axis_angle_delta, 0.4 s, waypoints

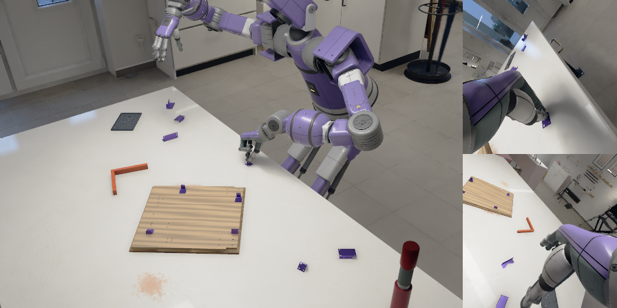R 472 -328 316, 0 0 -100, 91 42 0, 96, tips 15 -12 123, 21 106 124, 4 106 125, -13 107 122. L 404 84 19, 30 -3 -95, -9 99 -7, 0, tips 15 -41 125, 17 -53 126, 6 -44 67, -10 -41 60. Base. Camera 1189 1297 983, -42 -72 -55, -84 54 -6

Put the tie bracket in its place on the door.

left position: 0.0 0.0 4.5; thumb: 0.1 -0.6 -0.2; index: 0.1 0.6 -0.2; middle: 0.0 0.0 -0.1; ring: 0.0 -0.1 -0.1
